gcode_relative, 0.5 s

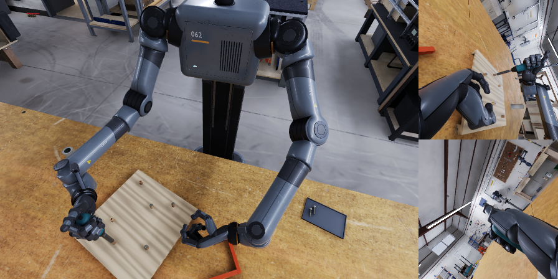R 680 -148 1016, 3 97 23, 99 -6 15, 0, tips 69 94 79, 24 43 83, 6 39 78, -12 32 70. L 572 24 871, -44 -90 4, -78 41 47, 10, tips 17 -28 107, 26 -65 109, 6 -44 75, -13 -40 66. Base. Camera 780 136 1542, -63 -15 -76, -25 97 2

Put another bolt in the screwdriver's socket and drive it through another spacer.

T1 G91 G1 X-0.8 Y0.1 Z-0.7
T2 G91 G1 X0.0 Y0.0 Z0.0 A0.0 B0.0 C0.0 S10.5
